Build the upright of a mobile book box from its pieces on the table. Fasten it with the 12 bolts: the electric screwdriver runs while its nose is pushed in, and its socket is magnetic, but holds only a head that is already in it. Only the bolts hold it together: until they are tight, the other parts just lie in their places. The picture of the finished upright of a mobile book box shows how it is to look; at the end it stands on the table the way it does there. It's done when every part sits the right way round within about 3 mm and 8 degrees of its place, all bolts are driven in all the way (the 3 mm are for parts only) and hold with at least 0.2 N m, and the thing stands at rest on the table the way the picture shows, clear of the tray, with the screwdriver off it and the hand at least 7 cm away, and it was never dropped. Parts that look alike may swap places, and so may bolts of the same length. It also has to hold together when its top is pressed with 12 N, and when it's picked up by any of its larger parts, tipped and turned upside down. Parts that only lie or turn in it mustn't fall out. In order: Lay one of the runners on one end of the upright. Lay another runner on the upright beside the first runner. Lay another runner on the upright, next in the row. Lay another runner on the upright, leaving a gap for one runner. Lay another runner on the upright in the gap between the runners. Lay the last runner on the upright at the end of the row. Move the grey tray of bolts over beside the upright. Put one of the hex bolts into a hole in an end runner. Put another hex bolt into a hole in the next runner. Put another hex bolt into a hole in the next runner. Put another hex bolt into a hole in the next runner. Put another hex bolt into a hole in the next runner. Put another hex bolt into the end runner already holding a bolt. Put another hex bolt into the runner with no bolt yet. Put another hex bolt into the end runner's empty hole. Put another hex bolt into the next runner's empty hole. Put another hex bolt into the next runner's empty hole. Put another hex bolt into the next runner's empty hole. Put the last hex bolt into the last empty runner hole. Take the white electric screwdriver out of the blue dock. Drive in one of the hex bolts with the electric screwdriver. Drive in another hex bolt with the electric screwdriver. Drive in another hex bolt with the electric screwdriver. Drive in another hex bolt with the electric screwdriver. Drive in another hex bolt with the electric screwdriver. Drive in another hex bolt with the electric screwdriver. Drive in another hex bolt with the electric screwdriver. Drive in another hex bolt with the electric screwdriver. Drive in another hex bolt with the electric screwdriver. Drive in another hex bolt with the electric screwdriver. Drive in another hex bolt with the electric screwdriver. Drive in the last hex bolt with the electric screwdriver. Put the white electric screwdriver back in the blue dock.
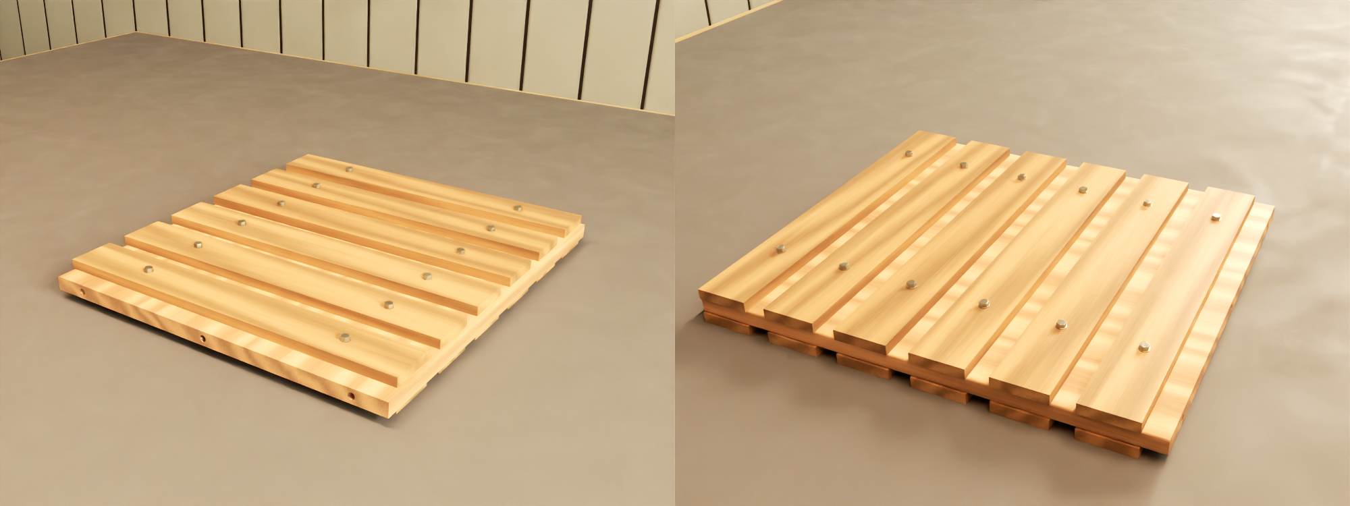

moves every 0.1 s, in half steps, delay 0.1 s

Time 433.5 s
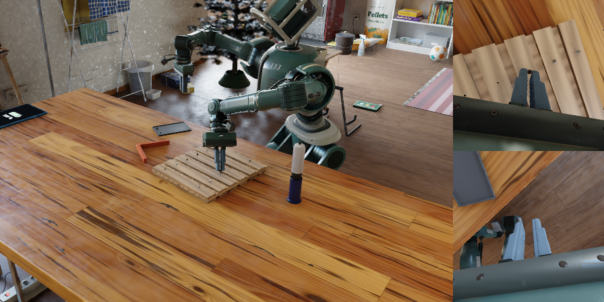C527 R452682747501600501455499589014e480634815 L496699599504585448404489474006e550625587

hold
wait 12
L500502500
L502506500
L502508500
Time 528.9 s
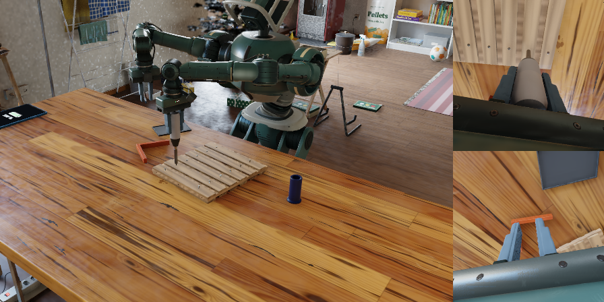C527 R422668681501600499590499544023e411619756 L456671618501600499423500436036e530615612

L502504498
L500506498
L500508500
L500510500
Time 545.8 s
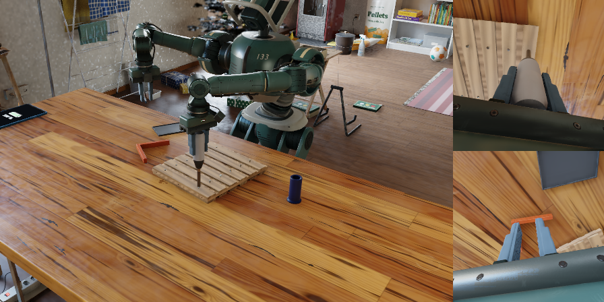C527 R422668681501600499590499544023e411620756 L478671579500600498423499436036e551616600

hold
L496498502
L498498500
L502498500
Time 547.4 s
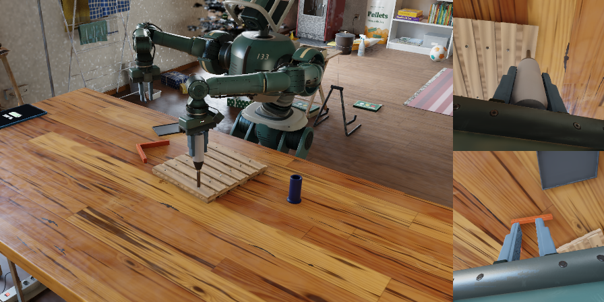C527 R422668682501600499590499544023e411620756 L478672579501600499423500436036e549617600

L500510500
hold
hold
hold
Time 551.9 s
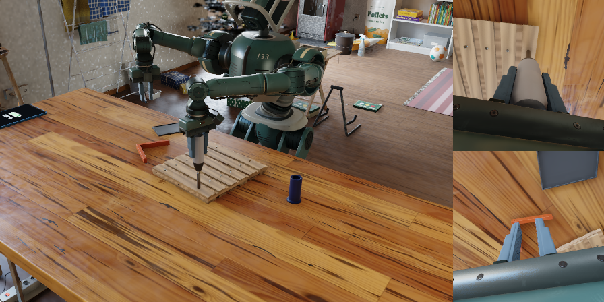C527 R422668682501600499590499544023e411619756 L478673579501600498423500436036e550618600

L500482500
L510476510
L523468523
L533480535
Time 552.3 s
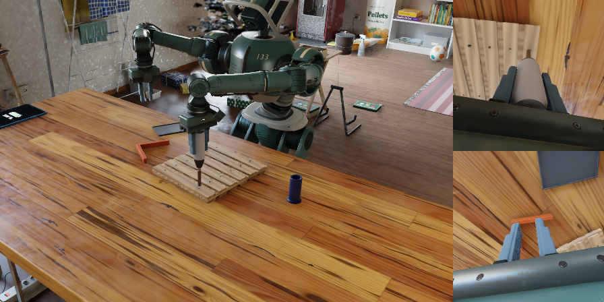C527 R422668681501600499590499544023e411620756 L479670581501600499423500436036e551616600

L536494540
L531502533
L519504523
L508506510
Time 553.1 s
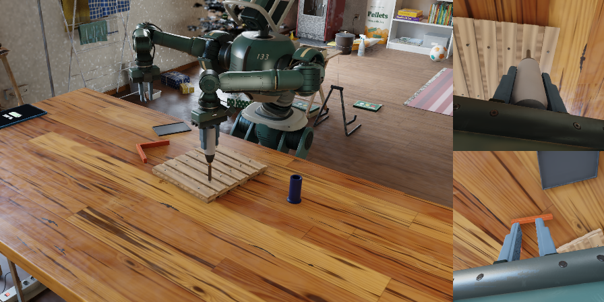C527 R422668681501600499590499544023e411619756 L487671589501600499423500436036e561615597

L498498498
L498498498
L502498498
L502498500
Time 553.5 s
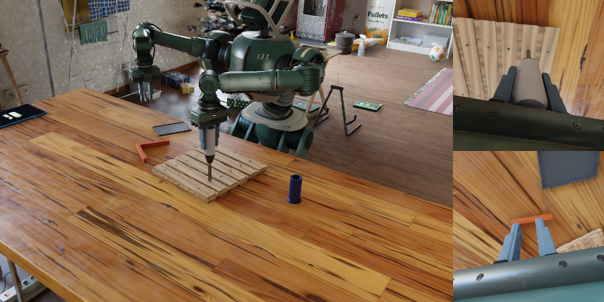C527 R422668681501600499590499544023e411620756 L487671589501600499423500436036e560615597

L502500502
L500500504
L498498504
hold
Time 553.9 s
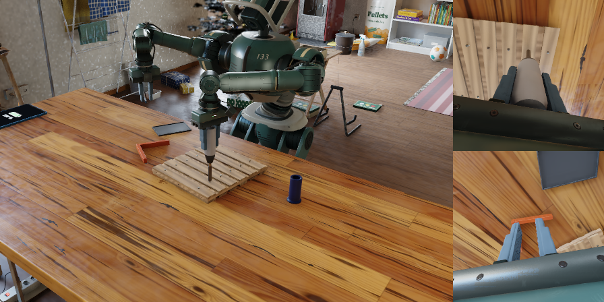C527 R422668681501600499590499544023e411620756 L487671589501600498423499436036e561615597

L496496502
hold
L500498500
L502500500
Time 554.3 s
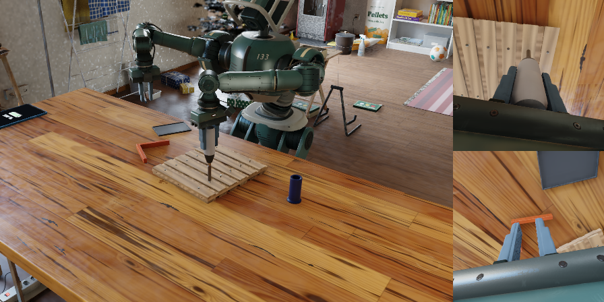C527 R422668681501600499590499544023e411619756 L486671589501600498423500436036e560615597

L502504500
L500506500
L500508500
L500510498
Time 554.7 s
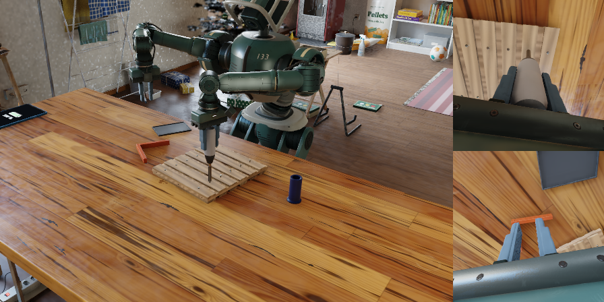C527 R422668682501600499590499544023e411619756 L487672589501600498423500436036e561615597

L500510498
hold
hold
hold
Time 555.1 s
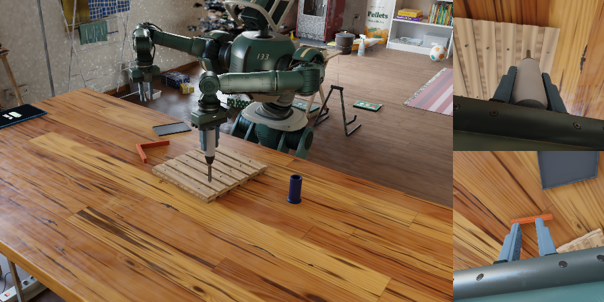C527 R422668682501600499590499544023e411619756 L487672589501600499423500436036e560615597

hold
hold
hold
L500508500
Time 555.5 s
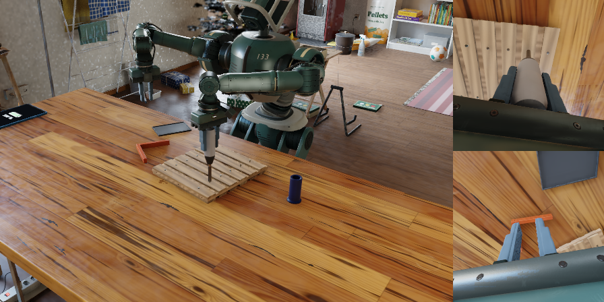C527 R422668682501600499590499544023e411620756 L487672589501600499423500436036e560615597

L500510500
hold
hold
hold
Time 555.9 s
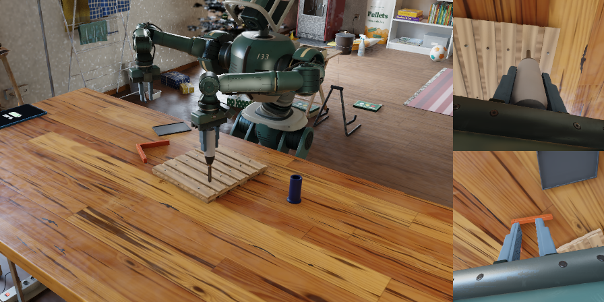C527 R422668682501600499590499544023e411620756 L487672589501600499423500436036e560615597

L500510498
hold
hold
hold
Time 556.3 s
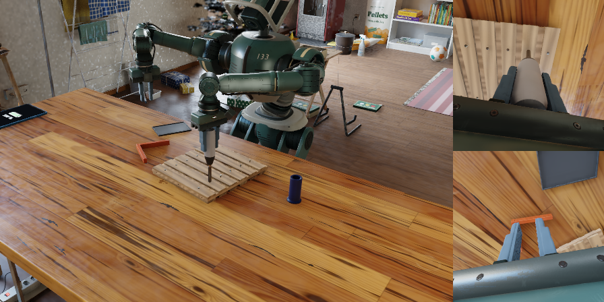C527 R422668682501600499590499544023e411619756 L487673589501600499423500436036e560616597

hold
L500510498
hold
hold
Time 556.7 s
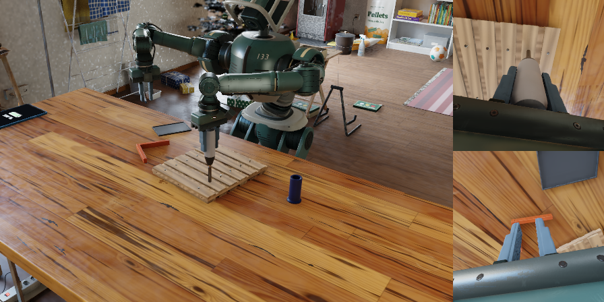C527 R422668682501600499590499544023e411620756 L487673589501600499423500436036e560616597

hold
L500510500
hold
hold
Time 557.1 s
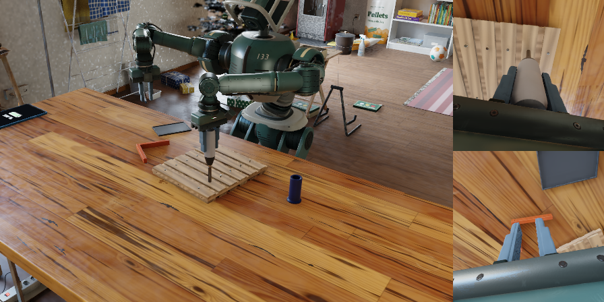C527 R422668682501600499590499544023e411619756 L487673589501600499423500436036e560616597

hold
hold
hold
hold
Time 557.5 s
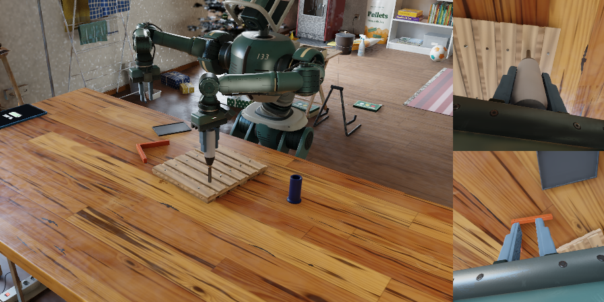C527 R422668682501600499590499544023e411620756 L487673589501600499423500436036e560616597

L500510498
hold
hold
hold
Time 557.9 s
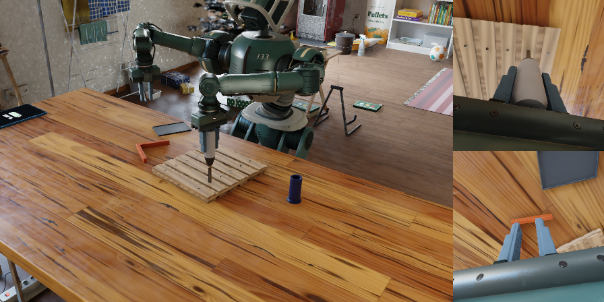C527 R422668682501600499590499544023e411619756 L487673589501600499423500436036e560616597

hold
hold
hold
hold
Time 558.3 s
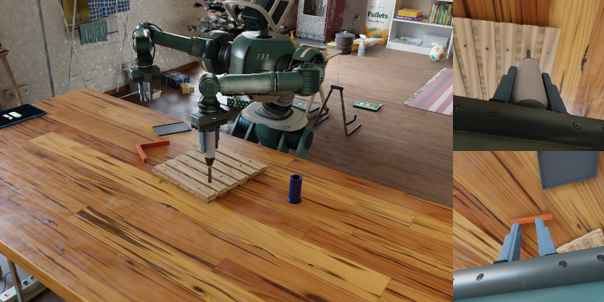C527 R422668682501600499590499544023e411620756 L487673589501600499423500436036e560616597

hold
L500508500
hold
hold
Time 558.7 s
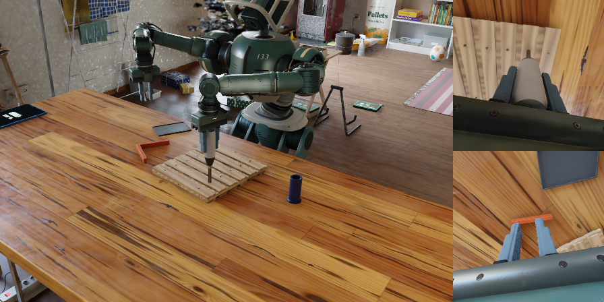C527 R422668682501600499590499544023e411619756 L487673589501600499424500435036e560616597

hold
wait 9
L500502498
L500488498
L506478504
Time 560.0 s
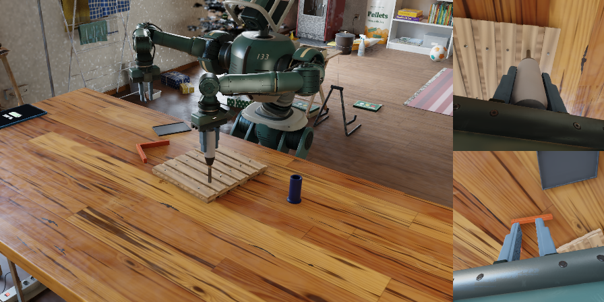C527 R422668682501600499590499544023e411620756 L487673589501600499423500436036e560616597

L517472519e520478501
L529474533
L536486540
L535498536
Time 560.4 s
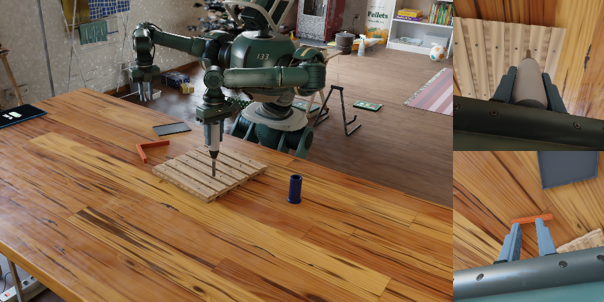C527 R422668682501600499590499544023e411619756 L491668593501600498423499436036e564613597

L523504525
L511508515
L504508506
L502506500
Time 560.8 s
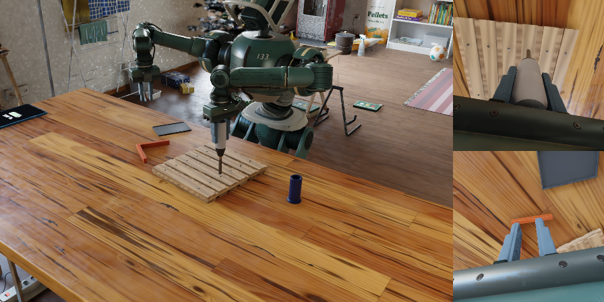C527 R422668681501600499590499544023e411619756 L495670598501600499423500436036e570612596

L500504500
L500502500
L498500498
hold
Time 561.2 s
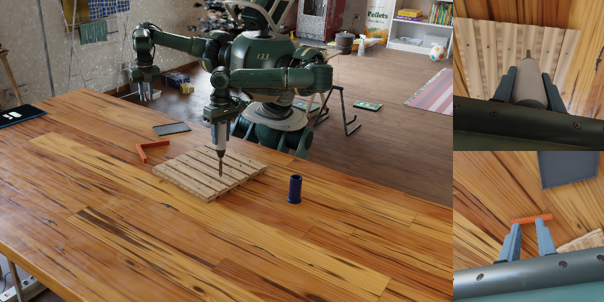C527 R422668681501600499590499544023e411619756 L496671598501600499423500436036e570613596

L502500498
hold
L504500502
L502500504
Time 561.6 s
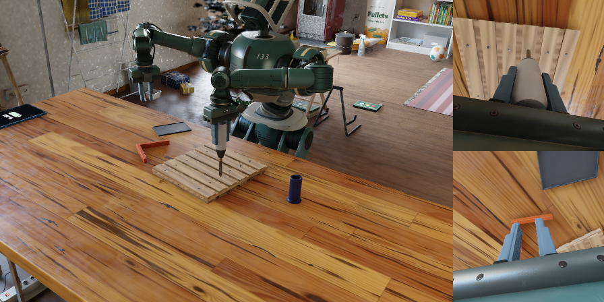C527 R422668682501600499590499544023e411619756 L496671598500600499423500436036e570613596

L498500504
hold
L496500500
hold
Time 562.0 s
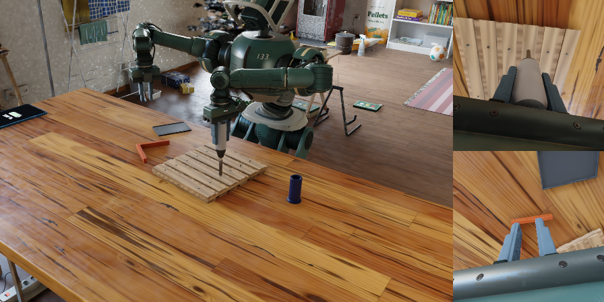C527 R422668681501600499590499544023e411619756 L496671598501600498423500436036e570613596

L500500498
L502502498
L502506498
L500510500
